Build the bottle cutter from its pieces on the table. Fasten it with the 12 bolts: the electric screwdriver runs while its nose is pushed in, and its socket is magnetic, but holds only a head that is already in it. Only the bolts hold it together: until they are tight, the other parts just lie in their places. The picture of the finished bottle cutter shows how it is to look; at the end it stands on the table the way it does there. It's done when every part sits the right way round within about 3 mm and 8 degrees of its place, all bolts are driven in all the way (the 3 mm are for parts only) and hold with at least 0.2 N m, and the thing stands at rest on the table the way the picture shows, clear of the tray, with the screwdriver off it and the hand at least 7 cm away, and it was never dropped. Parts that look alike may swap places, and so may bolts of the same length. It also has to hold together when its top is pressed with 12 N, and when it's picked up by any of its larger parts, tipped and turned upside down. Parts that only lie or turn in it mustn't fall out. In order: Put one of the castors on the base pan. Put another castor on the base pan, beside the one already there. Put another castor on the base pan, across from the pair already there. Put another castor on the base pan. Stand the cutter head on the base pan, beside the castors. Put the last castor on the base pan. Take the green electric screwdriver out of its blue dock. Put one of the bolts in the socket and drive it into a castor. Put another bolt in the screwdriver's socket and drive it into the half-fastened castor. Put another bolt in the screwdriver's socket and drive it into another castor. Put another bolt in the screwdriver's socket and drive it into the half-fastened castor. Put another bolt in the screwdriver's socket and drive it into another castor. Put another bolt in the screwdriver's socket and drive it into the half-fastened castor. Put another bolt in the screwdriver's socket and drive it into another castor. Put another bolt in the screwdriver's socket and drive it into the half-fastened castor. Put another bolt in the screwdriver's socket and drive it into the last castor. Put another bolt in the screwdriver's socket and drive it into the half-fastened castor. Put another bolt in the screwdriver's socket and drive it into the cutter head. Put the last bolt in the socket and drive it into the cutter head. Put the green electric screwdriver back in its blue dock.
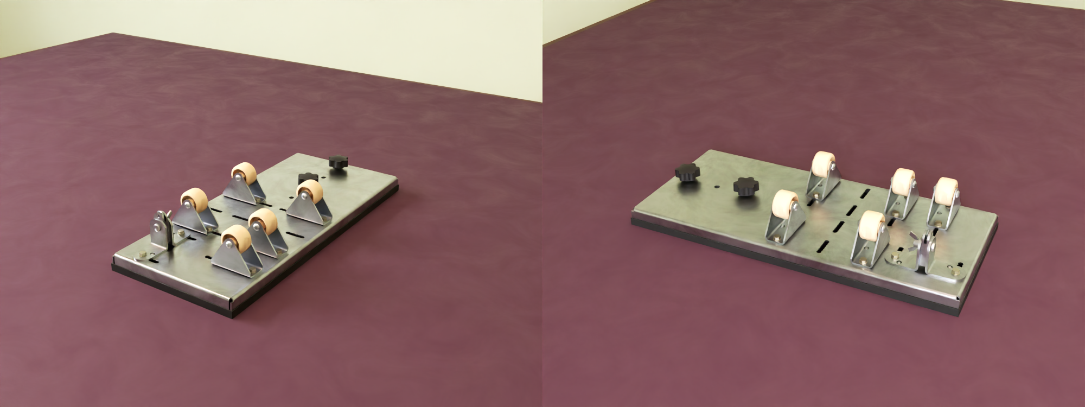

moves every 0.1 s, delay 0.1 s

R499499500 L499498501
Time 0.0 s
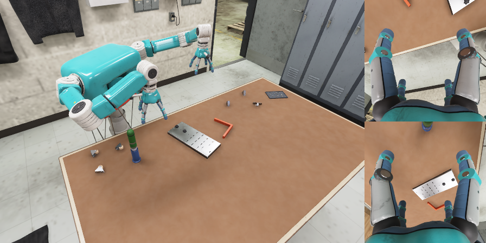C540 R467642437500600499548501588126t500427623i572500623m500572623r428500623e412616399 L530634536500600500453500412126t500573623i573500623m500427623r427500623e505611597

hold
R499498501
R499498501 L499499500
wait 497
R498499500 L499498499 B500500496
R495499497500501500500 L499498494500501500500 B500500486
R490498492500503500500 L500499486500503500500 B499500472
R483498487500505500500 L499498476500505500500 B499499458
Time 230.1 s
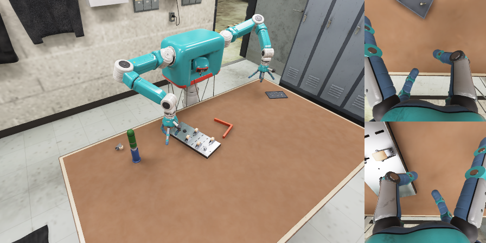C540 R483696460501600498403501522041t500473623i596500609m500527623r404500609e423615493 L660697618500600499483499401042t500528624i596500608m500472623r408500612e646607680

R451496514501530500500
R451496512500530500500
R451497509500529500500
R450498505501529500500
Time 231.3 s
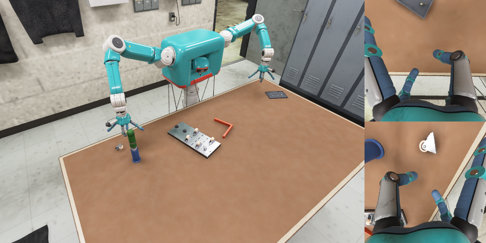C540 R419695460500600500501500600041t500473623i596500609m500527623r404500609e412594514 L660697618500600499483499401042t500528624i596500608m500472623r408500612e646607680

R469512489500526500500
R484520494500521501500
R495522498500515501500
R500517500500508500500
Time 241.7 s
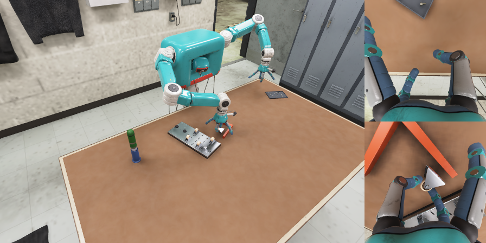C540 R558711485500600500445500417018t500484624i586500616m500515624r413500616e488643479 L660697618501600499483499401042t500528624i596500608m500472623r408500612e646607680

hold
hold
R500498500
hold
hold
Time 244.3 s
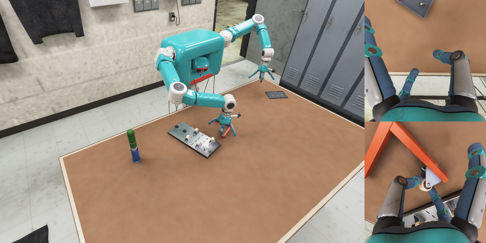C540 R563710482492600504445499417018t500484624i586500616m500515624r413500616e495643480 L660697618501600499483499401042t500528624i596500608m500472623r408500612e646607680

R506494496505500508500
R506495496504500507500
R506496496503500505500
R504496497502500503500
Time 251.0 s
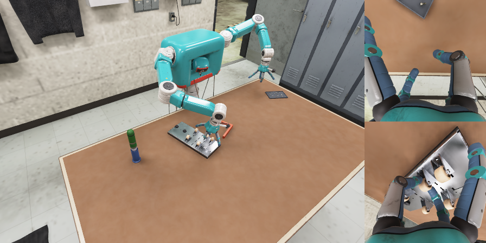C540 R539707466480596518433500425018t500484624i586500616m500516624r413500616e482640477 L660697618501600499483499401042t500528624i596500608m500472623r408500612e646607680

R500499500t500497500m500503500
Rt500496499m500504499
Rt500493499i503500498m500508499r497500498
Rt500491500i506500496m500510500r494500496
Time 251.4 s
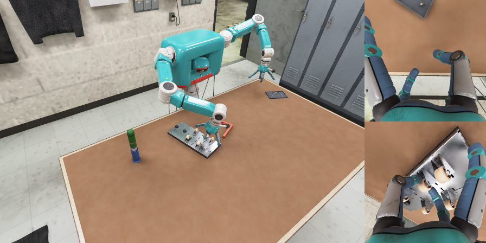C540 R539707465480596518433500425024t500481624i586500616m500518624r413500616e482640477 L660697618500600499483499401042t500528624i596500608m500472623r408500612e646607680

Rt500493500i508500495m500508500r493500494
Ri507500495r494500495
Rr497500497
Ri503500498
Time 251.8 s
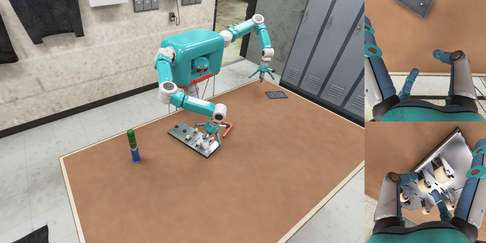C540 R539707465480596518433500425041t500473623i593500611m500527623r408500612e482640477 L660697618501600499483499401042t500528624i596500608m500472623r408500612e646607680

hold
R499494501
R499486501
R499481500
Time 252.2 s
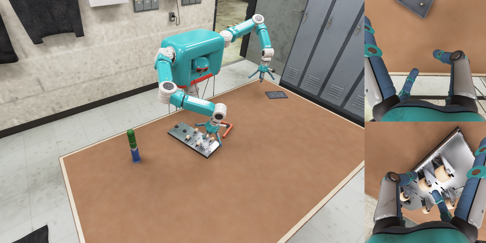C540 R539706466480596518434500425042t500472623i596500608m500528623r408500612e482640477 L660697618500600499483499401042t500528624i596500608m500472623r408500612e646607680

R499479500
R500481501
R500486501
R500491500
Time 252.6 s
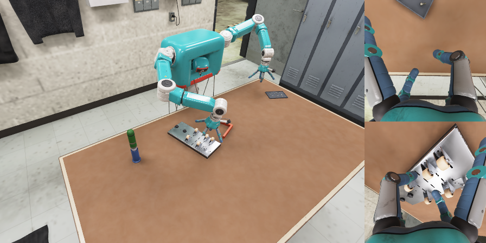C540 R539698466480596518434500425042t500472623i596500609m500528623r408500612e481636476 L660697618501600499483499401042t500528624i596500608m500472623r408500612e646607680

R499494500
R499496500
hold
hold
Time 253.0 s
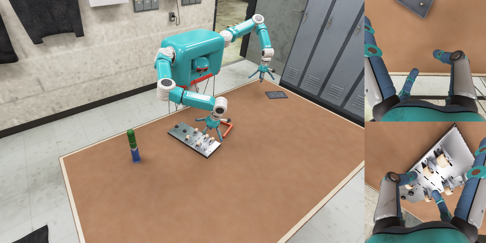C540 R538697465480596518433500425042t500472623i596500609m500528623r408500612e481635476 L660697618501600499483499401042t500528624i596500608m500472623r408500612e646607680

R500498501
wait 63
Rt500498501i499500501m500502501
Rt500488503i494500505m500512503r501500501
Rt500475503i486500510m500527503r510500506
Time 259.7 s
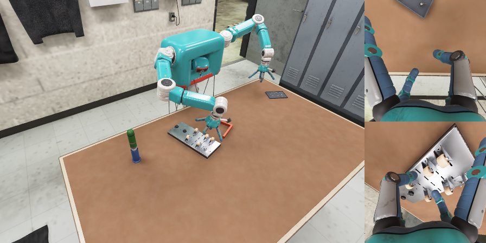C540 R539697465480596518433500425043t500472623i596500609m500528623r408500612e481635476 L660697618501600499483499401042t500528624i596500608m500472623r408500612e646607680

Rt500464500i480500512m500538500r516500509
Rt500467497i482500510m500535497r517500509
Ri488500506
Rt500490498
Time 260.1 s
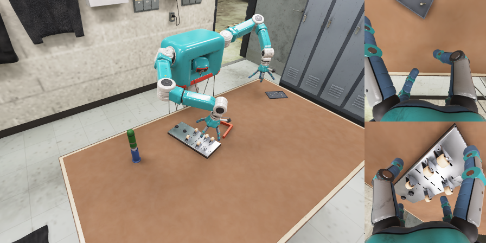C540 R539697465480596518433500425111t500438626i579500620m500562626r422500621e481635476 L660697618501600499483499401042t500528624i596500608m500472623r408500612e646607680

Rt500496499r502500501
hold
hold
hold
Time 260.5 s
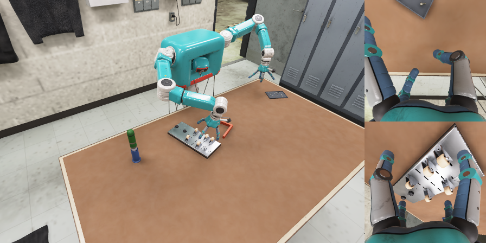C540 R539697465480596518433500425126t500427623i573500623m500572623r427500623e481635476 L660697618501600499483499401042t500528624i596500608m500472623r408500612e646607680

hold
R500494501499501500500t500508500i492500500m500493500r508500500
R500485501499503500500t500512500i487500500m500488500r512500500
R500473500498505500500t500512500i488500500r511500500
R499462500497508500500t500509499i489500499m500490499r510500499
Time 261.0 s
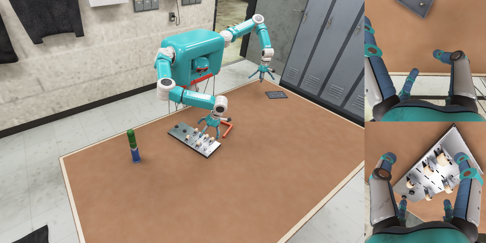C540 R539694466480596518432500427119t500434624i566500624m500566624r434500624e480633476 L660697618500600499483499401042t500528624i596500608m500472623r408500612e646607680

R499454501497509500500t500506500i489500500m500490500r511500500
R499449501497510500500t500505500i488500500m500489500r511500500
R500447500497511501500t500505500i487500500m500489500r512500500e497470500
R500448501497510501500t500506500i488500500m500489500r511500500e499466502
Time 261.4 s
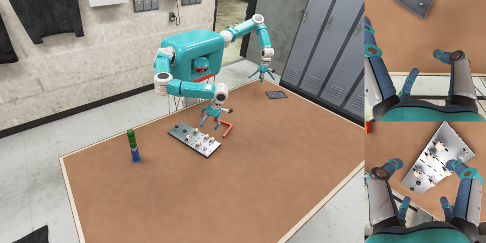C540 R539676465483597516423496436097t500444623i552500623m500554624r447500623e478624475 L660697618501600499483499401042t500528624i596500608m500472623r408500612e646607680

R499449501497510500500t500507500i494500500m500489500r511500500e498465503
R497449500497511500500t500508500i495500500m500495500r505500500e496463505
R491456498497511500500t500509500i496500500m500495500r505500500e492465506
R484464496497511500500t500509500m500497500
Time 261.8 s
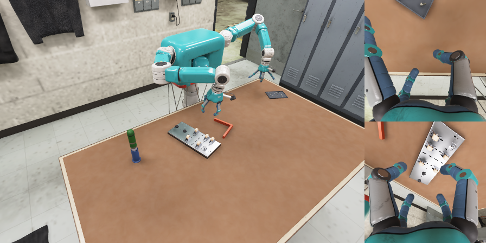C540 R538654465485598514414493450077t500452623i542500623m500542624r458500623e477609476 L660697618501600499483499402042t500528624i596500608m500472623r408500612e646606680

R476472493497510500500t500502500i494500499m500493499r507500499
R467481489497510500500t500512497i478500494m500477494r522500494
R460489487497511499500t500523493i465500487m500465486r535500486
R454495485497511499500t500502500i505500501m500505501r495500501
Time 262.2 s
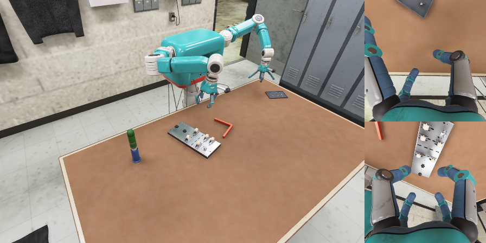C540 R529643462487598511407492464061t500460623i534500622m500534622r466500622e468601478 L660697618500600499483499401042t500528624i596500608m500472623r408500612e646607680

R451498484497511500500e459496510
R451499484498511500500
R452498485498510500500
R450498484497510500500
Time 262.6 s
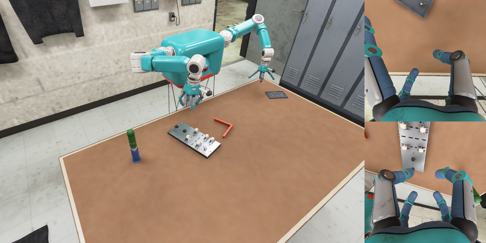C540 R508642455490599509402492481059t500463623i535500623m500535623r466500623e450600482 L660697618500600499483499401042t500528624i596500608m500472623r408500612e646607680

R449498484497511499500
R451498484497511499500
R451499485498511499500
R452499484498511499500
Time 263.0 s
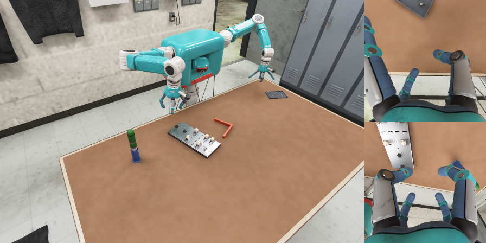C540 R487642448492599507400492497064t500462623i539500623m500539623r462500623e435600489 L660697618501600499483499401042t500528624i596500608m500472623r408500612e646607680

R452499483498511500500
R452498484497510500500
R452498484497510499500
R451498484498511499500
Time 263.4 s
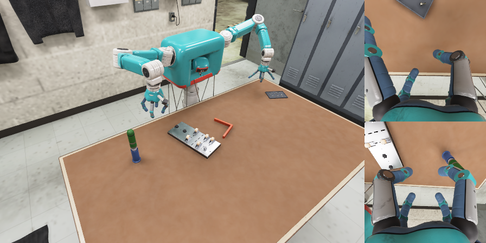C540 R466642441494600505401494513064t500462623i539500623m500539623r462500623e426600495 L660697618500600499483499401042t500528624i596500608m500472623r408500612e646607680

R452498484498511499500
R454500485498511499500
R461506488498511499500
R472518492498510499500
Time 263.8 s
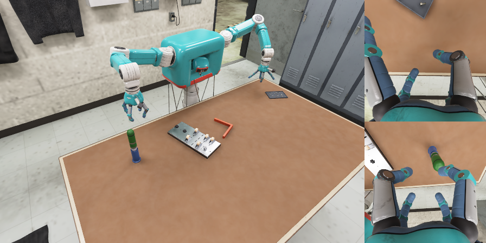C540 R446642434497600503405496530064t500462623i539500623m500539623r462500623e422601499 L660697618500600499483499401042t500528624i596500608m500472623r408500612e646607680

R485527495498509499500
R494529498498508499500
R499524500499506499500
R500516501
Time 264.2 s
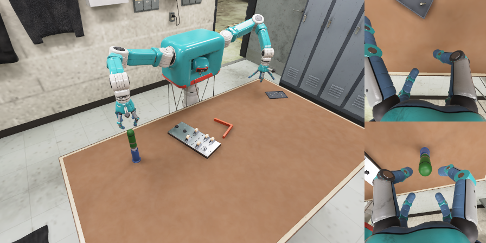C540 R438653431499600500410499543064t500462623i539500623m500539623r462500623e419602500 L660697618500600499483499401042t500528624i596500608m500472623r408500612e646607680

R501509500500501500500
R500505500
R500502501
hold
